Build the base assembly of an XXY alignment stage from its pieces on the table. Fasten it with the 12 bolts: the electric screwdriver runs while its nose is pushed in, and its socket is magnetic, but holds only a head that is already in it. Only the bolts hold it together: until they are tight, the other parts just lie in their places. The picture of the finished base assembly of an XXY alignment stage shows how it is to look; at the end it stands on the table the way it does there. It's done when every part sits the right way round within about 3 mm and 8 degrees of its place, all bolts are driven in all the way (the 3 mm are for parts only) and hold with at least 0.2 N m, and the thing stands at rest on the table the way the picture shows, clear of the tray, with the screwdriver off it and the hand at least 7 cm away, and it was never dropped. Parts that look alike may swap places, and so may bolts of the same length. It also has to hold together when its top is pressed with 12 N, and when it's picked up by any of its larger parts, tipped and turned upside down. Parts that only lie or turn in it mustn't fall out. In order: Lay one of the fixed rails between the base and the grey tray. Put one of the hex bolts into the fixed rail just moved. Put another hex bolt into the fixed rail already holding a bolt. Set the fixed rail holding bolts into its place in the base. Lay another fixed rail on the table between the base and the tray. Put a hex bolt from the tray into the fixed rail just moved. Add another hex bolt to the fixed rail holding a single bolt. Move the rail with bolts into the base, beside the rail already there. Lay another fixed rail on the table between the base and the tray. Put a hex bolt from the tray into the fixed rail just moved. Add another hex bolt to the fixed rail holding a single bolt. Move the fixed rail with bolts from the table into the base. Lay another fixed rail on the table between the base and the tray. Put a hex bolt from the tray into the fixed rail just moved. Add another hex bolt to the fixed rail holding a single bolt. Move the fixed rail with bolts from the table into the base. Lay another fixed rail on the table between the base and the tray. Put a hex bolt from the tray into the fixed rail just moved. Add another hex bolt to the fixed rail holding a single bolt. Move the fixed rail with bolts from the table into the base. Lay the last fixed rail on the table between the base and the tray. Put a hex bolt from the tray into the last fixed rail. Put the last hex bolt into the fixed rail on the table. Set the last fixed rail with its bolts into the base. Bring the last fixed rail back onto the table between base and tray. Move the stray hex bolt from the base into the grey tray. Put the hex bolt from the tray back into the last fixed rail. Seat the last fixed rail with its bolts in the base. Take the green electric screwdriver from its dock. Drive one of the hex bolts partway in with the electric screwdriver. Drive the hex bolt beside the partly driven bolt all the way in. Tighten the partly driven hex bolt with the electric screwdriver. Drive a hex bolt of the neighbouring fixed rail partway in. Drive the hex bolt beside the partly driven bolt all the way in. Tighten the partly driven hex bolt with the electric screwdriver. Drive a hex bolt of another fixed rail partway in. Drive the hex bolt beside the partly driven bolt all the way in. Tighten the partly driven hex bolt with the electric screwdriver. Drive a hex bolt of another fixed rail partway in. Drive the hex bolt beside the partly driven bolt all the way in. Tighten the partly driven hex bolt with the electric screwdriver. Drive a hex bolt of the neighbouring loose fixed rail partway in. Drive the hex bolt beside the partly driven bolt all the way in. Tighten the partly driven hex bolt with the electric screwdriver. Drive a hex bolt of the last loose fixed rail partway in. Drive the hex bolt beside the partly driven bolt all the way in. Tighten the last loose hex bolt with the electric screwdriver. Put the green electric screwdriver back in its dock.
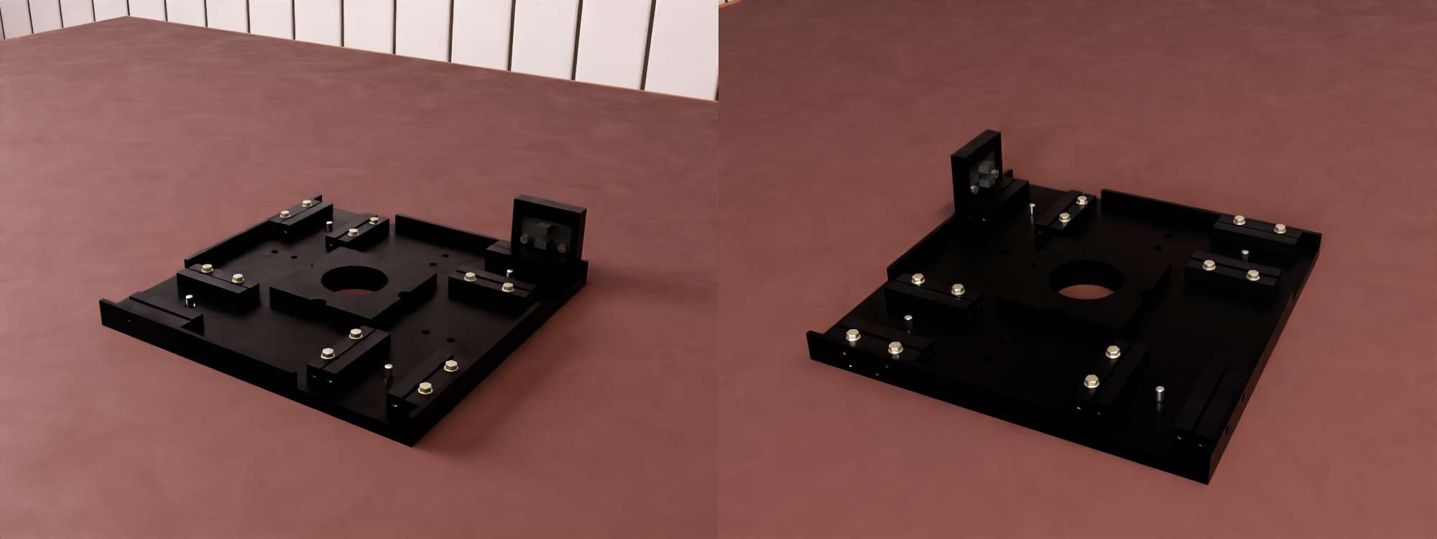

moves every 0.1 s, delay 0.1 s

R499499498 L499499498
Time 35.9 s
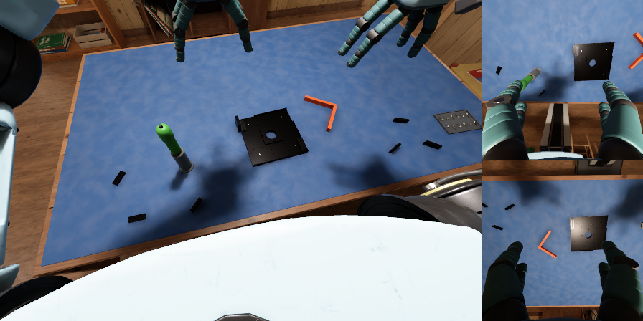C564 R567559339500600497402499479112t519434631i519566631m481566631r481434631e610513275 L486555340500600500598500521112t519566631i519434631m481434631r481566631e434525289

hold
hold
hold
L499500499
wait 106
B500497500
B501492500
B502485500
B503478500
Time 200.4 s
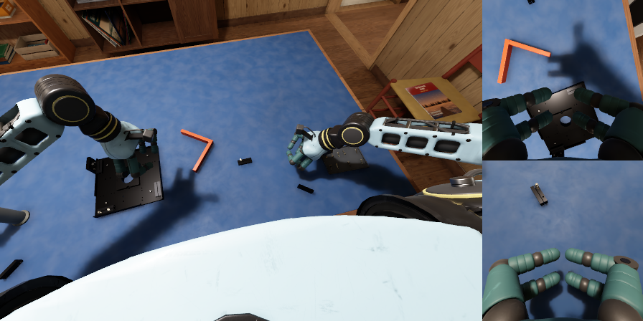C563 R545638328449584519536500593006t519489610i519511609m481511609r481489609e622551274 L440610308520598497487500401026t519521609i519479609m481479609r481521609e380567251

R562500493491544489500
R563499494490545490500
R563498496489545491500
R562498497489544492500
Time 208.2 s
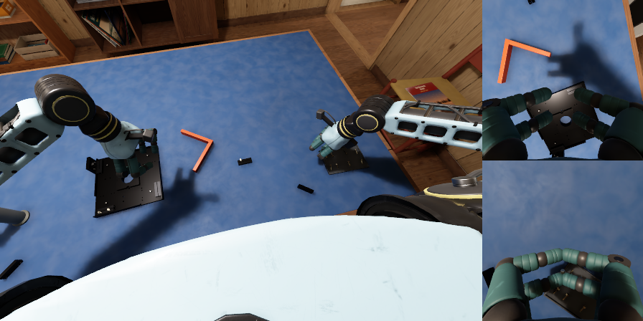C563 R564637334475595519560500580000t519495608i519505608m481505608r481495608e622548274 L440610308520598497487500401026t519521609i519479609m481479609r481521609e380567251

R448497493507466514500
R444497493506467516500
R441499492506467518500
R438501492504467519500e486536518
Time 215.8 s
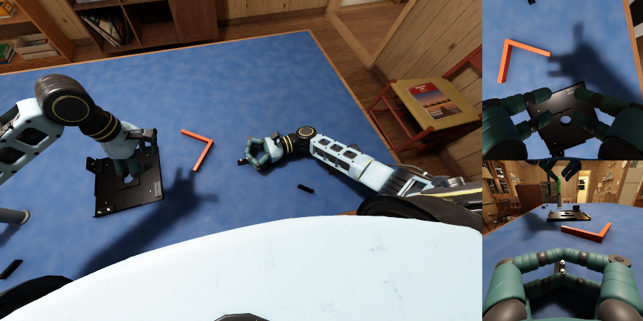C563 R502641327403513478478501598000t519494609i519506609m481505607r481496607e593598280 L440610308520598497487500401026t519521609i519479609m481479609r481521609e380567251

Rt500493500i500506500m500508502r500492502 L519507503501497501500
Ri500506501 L529512505500495501500
Ri500505501m500505501r500495501 L539516509500494502500
Rr500497500 L547520511500492502500e526518534
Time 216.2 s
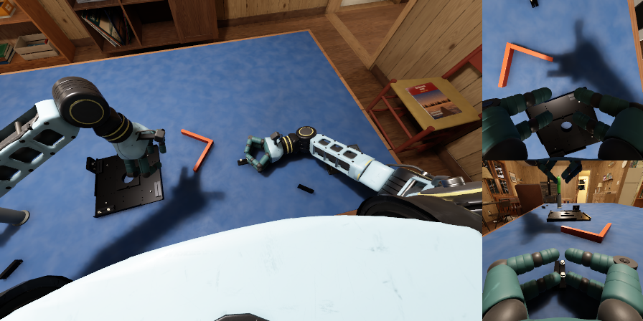C563 R502640327403513478478501598008t519488609i519512609m481512609r481489609e593598280 L447613310519598498491500400026t519521609i519479609m481479609r481521609e384571257

R501499500r500497501 L552522513501491502500
R502499500 L555524514501491502500
R505496500 L557524514501491502500
R507493500e506494502 L558525514501490502500
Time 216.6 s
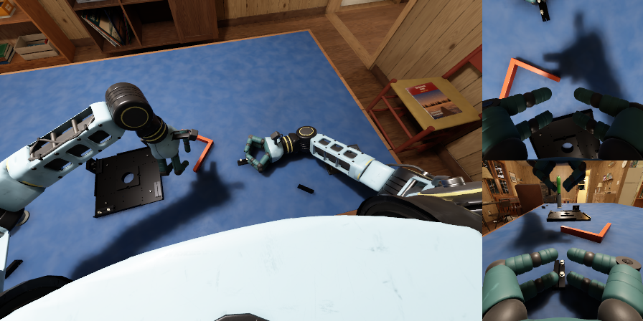C563 R502640327403513478478501598010t519487609i519513609m481513609r481486609e593597280 L463620314517599499500499400026t519521609i519479609m481479609r481521609e394577268

R511488501 L558525513501490502500
R514482502500500499500r500501500 L558526512501490502500
R519474503501500496500 L558526513501491502500
R524469504502499491500 L557524514501491502500
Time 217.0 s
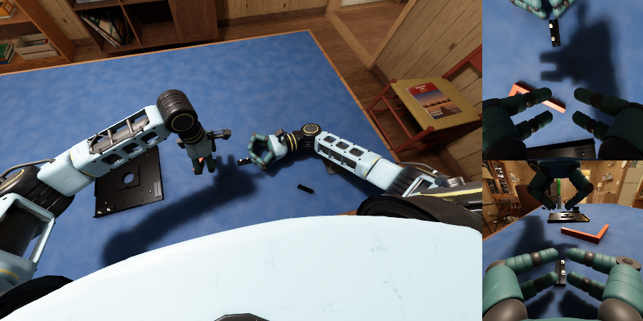C563 R505637327403514478478501598010t519487609i519513609m481513609r481486610e596595280 L479628318514599501510499400026t519521609i519479609m481479609r481521609e405581275

R529467504504498484500 L552521512501491502500
R533468505506498477500 L545518510501492502500
R538474504508497469500 L535514507501494501500
R541480505510497464500 L525510505501496500500
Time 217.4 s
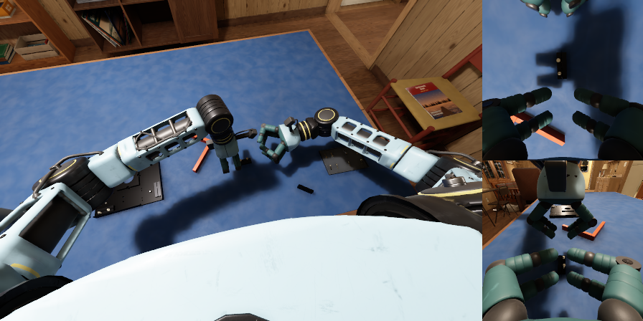C563 R516627329409536478477501597010t519487609i519513609m481513609r481487609e608581281 L496635322511599502519499402026t519521609i519479609m481479609r481521609e423585282

R544485504511497460500 L515506502
R545488504512497458500
R545490504513497457500 L502501500501499500500
R544490505513497457500
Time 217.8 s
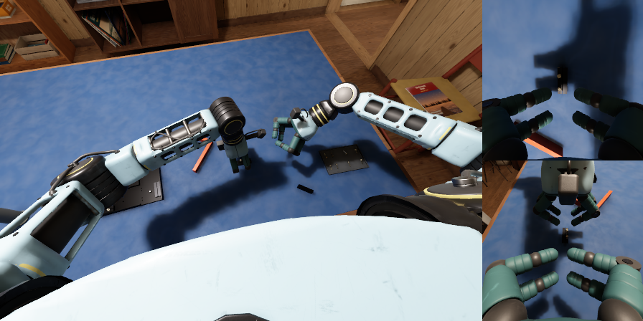C563 R530624330434573482473500596010t519487609i519513609m481513609r481487609e615566282 L500637323511599502521500402026t519521609i519479609m481479609r481521609e427586282

R540491505512497460500
R535492504511498465500
R528495503509498472500
R520496502507499480500
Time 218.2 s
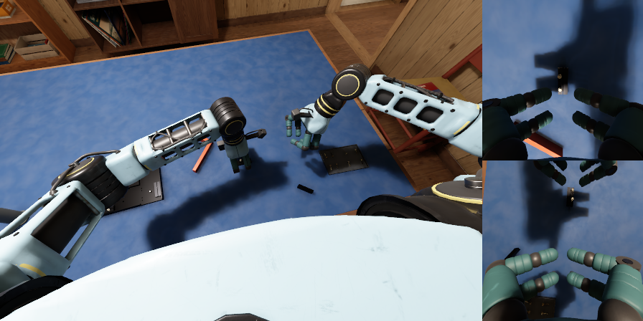C563 R542623332464593489471500596010t519487609i519513609m481513609r481487609e616562283 L500637323511599503522500402026t519521609i519479609m481479609r481521609e427586283

R511498501504499487500
R505499500
hold
hold
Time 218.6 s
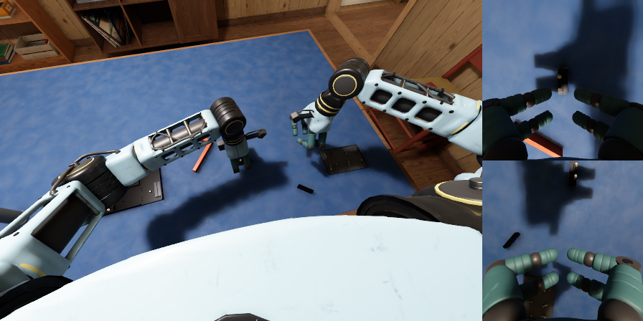C563 R547622333478597493470500595010t519487609i519513609m481513609r481487609e615562284 L500637323511599503522500402026t519521609i519479609m481479609r481521609e427586283

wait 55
L500500499
L502501499
L507504500
L514508501
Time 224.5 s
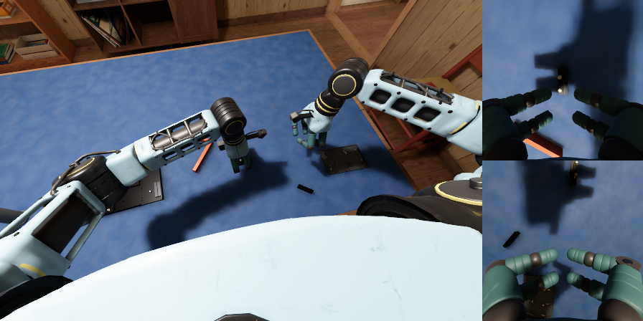C563 R547622333478597493470500595010t519487609i519513609m481513609r481487609e615562284 L500637323511599503522500402026t519521609i519479609m481479609r481521609e428586283

L520512503
L522515504e522499505
L520516504
L514516503
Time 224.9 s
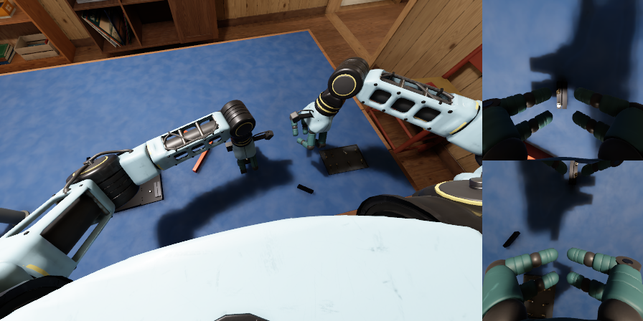C563 R547622333478597493470500595010t519487609i519513609m481513609r481487609e615562284 L507642325511599502522500402026t519521609i519479609m481479609r481521609e434586284

L508515502
L504513500
L502511500
L500508499
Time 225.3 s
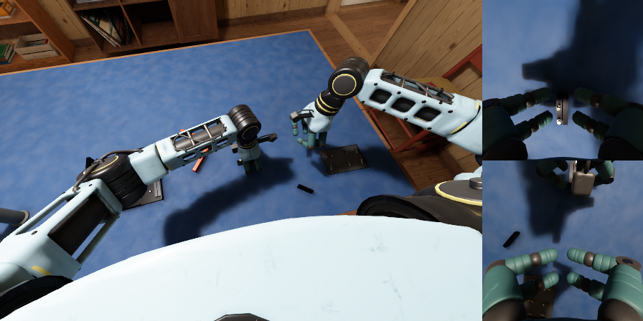C563 R546622333478597493470500595010t519487609i519513609m481513609r481487609e615562284 L509645325511599502522500402026t519521609i519479609m481479609r481521609e437586284

hold
L499502499
hold
Lt500499500i500501500m500501500r500499500
